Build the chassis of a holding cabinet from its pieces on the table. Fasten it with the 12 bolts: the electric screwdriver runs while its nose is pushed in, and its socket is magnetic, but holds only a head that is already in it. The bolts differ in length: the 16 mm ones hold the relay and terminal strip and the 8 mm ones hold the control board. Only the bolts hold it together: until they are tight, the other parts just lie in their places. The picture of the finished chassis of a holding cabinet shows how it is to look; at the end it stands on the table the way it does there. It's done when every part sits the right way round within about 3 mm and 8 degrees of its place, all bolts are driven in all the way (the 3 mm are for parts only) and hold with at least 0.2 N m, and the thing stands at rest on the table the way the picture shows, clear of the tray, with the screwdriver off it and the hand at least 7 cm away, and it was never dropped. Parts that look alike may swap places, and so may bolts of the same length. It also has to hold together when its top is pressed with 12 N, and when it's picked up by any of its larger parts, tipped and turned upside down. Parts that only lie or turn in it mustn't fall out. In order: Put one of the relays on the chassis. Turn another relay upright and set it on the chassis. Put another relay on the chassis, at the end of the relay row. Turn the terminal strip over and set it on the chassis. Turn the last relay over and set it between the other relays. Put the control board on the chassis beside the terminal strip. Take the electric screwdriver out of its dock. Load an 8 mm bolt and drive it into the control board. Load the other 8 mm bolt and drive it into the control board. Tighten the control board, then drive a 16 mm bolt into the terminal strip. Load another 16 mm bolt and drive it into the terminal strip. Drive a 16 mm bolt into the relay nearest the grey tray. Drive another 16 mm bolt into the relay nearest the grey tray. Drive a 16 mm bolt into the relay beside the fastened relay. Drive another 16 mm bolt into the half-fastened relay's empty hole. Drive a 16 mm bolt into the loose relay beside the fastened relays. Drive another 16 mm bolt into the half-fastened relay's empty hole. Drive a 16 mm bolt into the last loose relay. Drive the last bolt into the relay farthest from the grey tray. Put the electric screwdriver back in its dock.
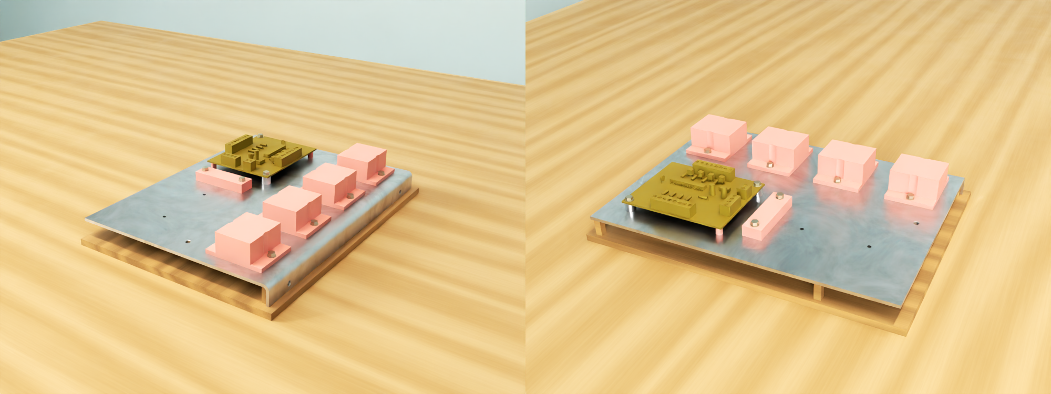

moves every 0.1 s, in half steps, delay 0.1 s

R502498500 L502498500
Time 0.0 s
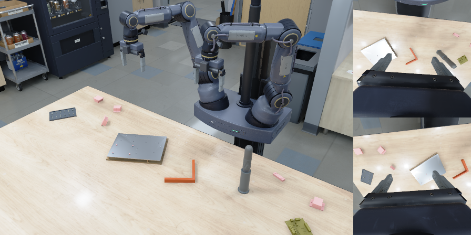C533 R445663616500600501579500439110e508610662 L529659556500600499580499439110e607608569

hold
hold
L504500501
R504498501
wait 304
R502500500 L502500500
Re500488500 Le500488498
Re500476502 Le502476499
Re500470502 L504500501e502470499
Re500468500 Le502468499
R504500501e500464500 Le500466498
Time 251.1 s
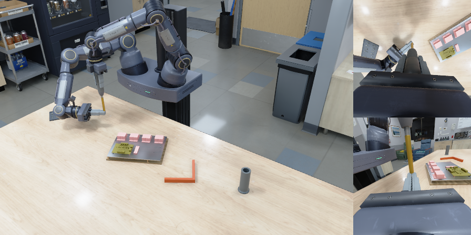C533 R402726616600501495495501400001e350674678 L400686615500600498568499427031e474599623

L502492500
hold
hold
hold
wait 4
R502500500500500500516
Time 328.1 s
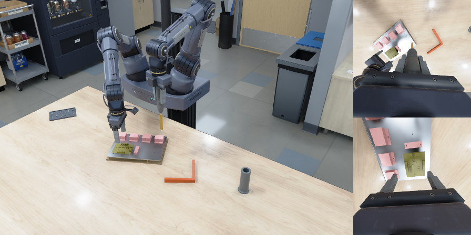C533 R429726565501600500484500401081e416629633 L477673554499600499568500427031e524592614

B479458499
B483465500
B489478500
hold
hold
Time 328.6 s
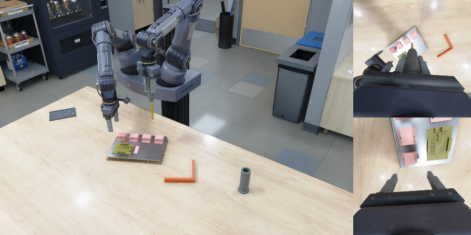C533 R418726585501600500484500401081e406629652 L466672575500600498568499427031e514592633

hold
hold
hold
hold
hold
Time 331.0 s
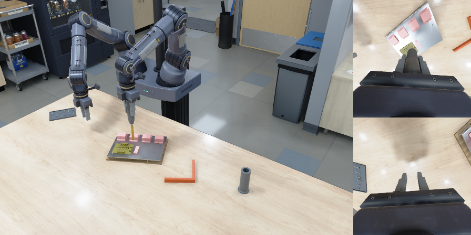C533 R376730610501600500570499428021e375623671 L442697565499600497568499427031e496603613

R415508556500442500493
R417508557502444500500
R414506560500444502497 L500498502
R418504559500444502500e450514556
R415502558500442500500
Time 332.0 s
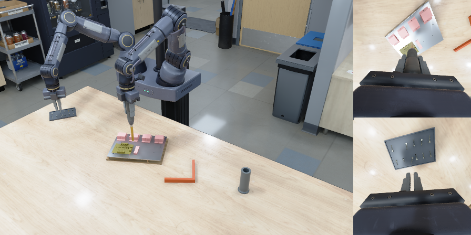C533 R331735639500600501597500523008e349629699 L442697565499600497568499427031e496603613

R474528516500484500500
R485522511500492502500
R495514505
hold
hold
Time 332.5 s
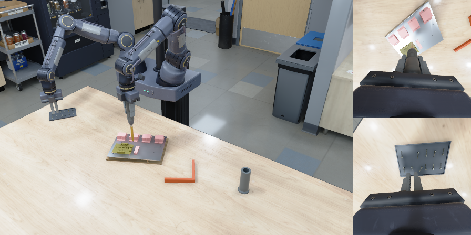C533 R325741642500600501594500533008e346634701 L442697565499600497568499427031e496603613

R502498500
hold
hold
hold
hold
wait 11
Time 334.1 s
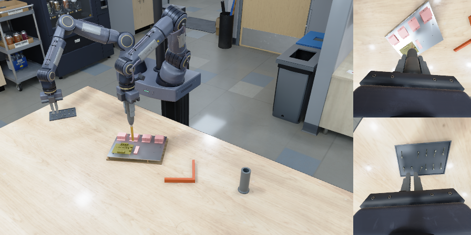C533 R325741642499600501594500533008e346635701 L442697565499600497568499427031e496603613

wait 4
R501500502498498500500
R501504502 L498504501
R501510502500496500500 L494510501
R502518500500494500500 L496518499
R502526500500494500500 L500520500
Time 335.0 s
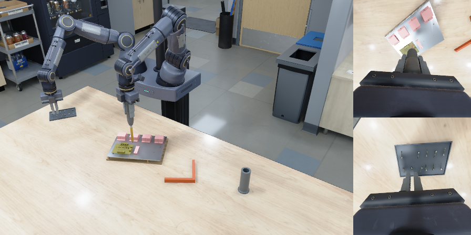C533 R326742642500600500594500535008e345635701 L441699565499600497568499427031e495604612

R500528502 L501516502
R500526502 L501510502
R501518502 L502506500
R503510503 L502508500
L502508500
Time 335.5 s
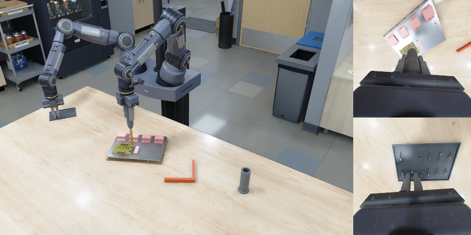C533 R326749642500600501593500537008e344640699 L441703565499600497568499427031e494605611

hold
L504506501
hold
hold
hold
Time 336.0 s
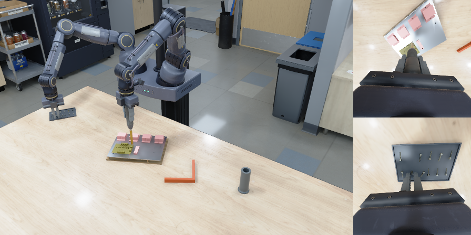C533 R326749642500600500593500537008e344640699 L441703565498600497568499427031e494605610

hold
hold
hold
hold
hold
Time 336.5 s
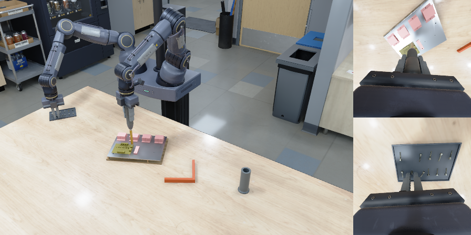C533 R326749642500600500593500537008e344640699 L441703565498600497568499427031e494605610

hold
hold
hold
R502502500500500500492
L508506502
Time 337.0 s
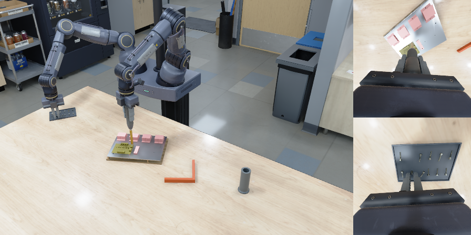C533 R326749642500600500593500537008e344640699 L441703565498600497568499427031e494605610

hold
hold
hold
hold
hold
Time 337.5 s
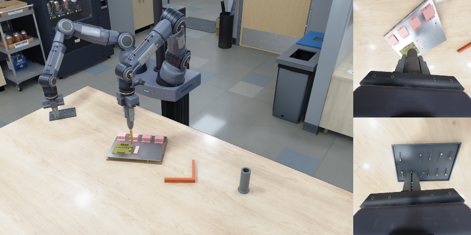C533 R326749642500600500593500537002e344640699 L441703565498600497568500427031e494605610

hold
hold
hold
hold
hold
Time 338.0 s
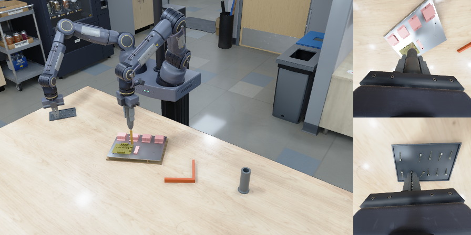C533 R326749642500600500593500537002e344640699 L441703565498600497568500427031e494605610

hold
hold
hold
hold
hold
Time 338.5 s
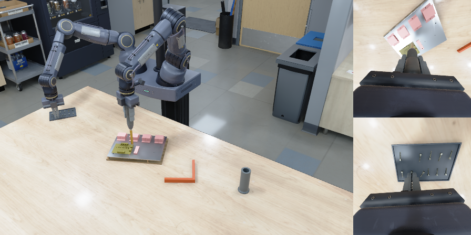C533 R326749642500600500593500537002e344640699 L441703565498600497568500427031e494605610

L508506500
L510504500
hold
L508506502
L506506501
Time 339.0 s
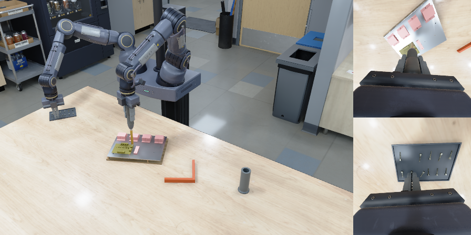C533 R326749642500600500593500537002e344640699 L442703565497600497568500427031e495605611

hold
hold
hold
L506502501
hold
L505502503
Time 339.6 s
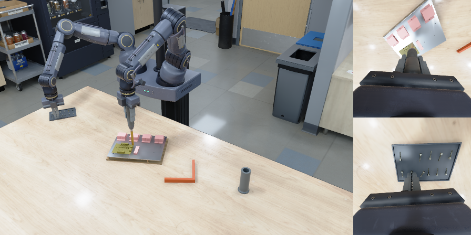C533 R326749642500600500593500537002e344640699 L442704565498600497568500427031e494605610

hold
L503502503
L501502502
hold
hold
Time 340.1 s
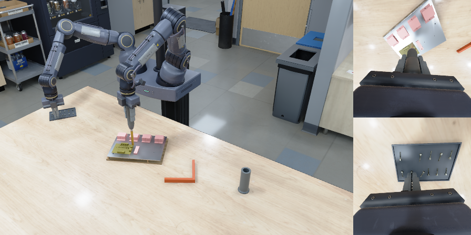C533 R326749642500600500593500537002e344640699 L442704565498600497568499427031e494605611

L506500501
hold
hold
hold
hold
hold
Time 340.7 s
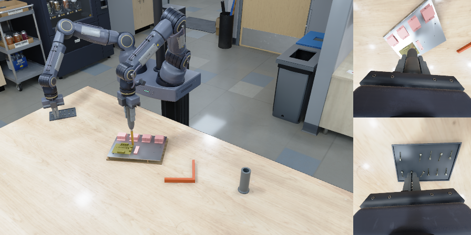C533 R326749642500600500593500537002e344640699 L442704565497600497568499427031e495605611

hold
L501502502
L502504500
L502506500
L502506500
L502506500
L502506499
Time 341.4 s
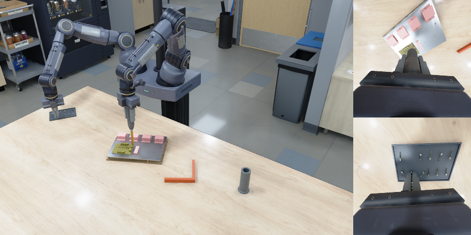C533 R326749642500600500593500537002e344640699 L442704565498600497568499427031e494605610

hold
L504504499
L506504499
L506504501
hold
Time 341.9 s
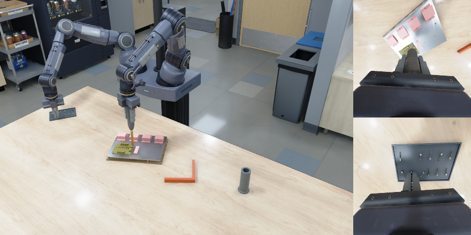C533 R326749642500600500593500537002e344640699 L442704565497600498568500427031e494605610

L501504502
hold
hold
hold
hold
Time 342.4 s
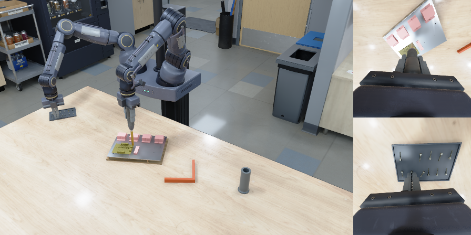C533 R326749642500600500593500537002e344640699 L442704565498600497568499427031e494605610

hold
hold
hold
L504502501
hold
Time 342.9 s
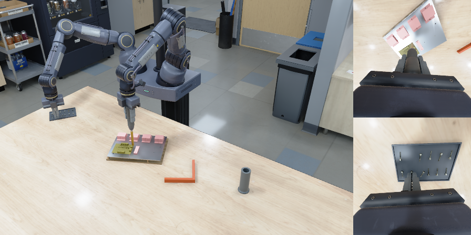C533 R326749642500600500593500537002e344640699 L442705565498600497568499427031e494605610

hold
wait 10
L504502501500498498500
L502502500500494498500
L502500500500492498500
L502496500500494498500
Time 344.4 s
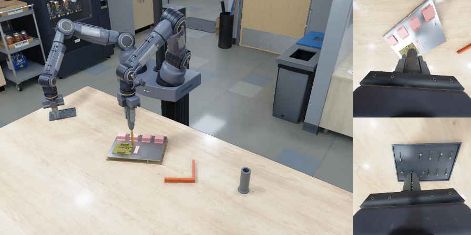C533 R326749642500600500593500537002e344640699 L442704565498600497569500428031e494605610

L502494500500496498500
L501494502
L503490503
L503488503
L501488502
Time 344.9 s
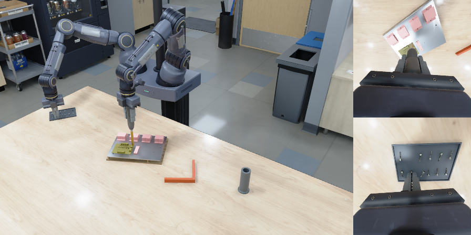C533 R326749642500600500593500537002e344640699 L442704565498600497572500430031e494605611

hold
hold
hold
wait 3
R501498502 L501494502
R501490502 L501490502
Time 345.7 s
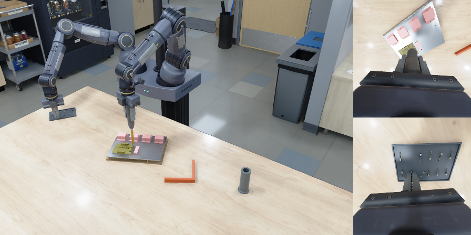C533 R326749642500600500593500537002e344640699 L442703565499600498572499430031e494605611

R506480501500502498500 L501486502
R513472497501506494500 L499480504
R522468495502516490500 L491474510
R537466492502528482500e501496506 L482470523
R556466488504540472500 L471466536
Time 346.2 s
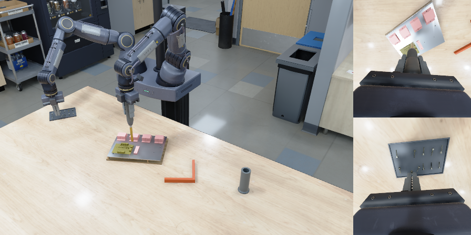C533 R329743641505600501596494529002e345637700 L441698566499600498572499430031e494603612

R573474484510552465500 L462468551500502500500
R587480477513560460500 L453468561
R599484472519564455500 L444466571500502500500
R599482470525564454500 L440466574500504500500
R600480466532564452500 L439468576
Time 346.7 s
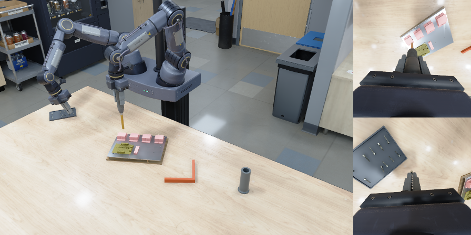C533 R352737635541591501588461474002e345639698 L428690582499600497570499429031e492599618

R596482465536562453500e496542472 L442468573500502500500
R595482465541556454500 L440466572
R592480466546550453500 L440466574500502500500
R588478465550546454500 L443468575
R588478465552544455500 L446470572501502502500
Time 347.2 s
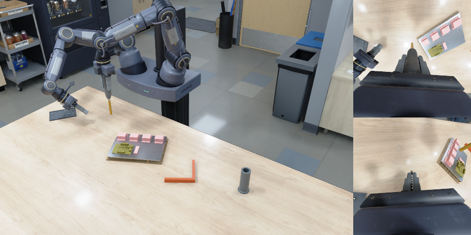C533 R378732625577564500538455419002e346648690 L410681602499600497569499428031e484597624

R583478468551538456500 L458476558501502502500
R576480473551530458500 L472482543500502500500
R563484478543522465500 L481488528
R547488482533516473500 L490492516
R533490489523510483500 L498494508
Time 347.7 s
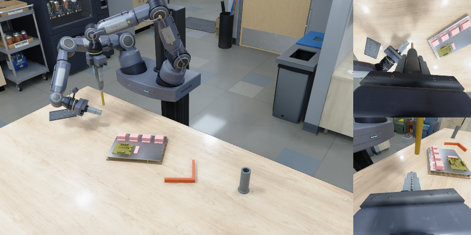C533 R398727618595533497500491400002e348659681 L401676614499600498568499427031e477597628

R521492497512506491500
R510496500505504497500
hold
hold
hold
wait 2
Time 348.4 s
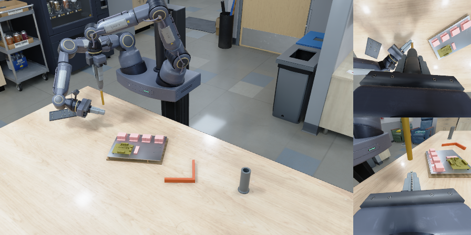C533 R401726617596527496496500400002e349661680 L401676615499600498568499427031e476597628

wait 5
L501502502
L501514502
L501522502
L502526500
L502524500
L501518502
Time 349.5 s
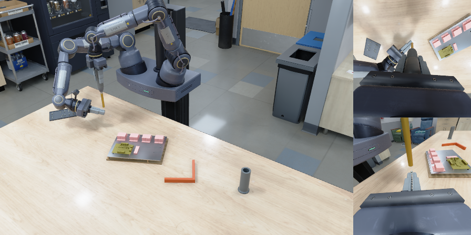C533 R401726617596527496496500400002e349661680 L401681615499600498568499427031e475598627

L501512502
L500508500e496506489
L500508500
L502508500
R502494500 L502510500
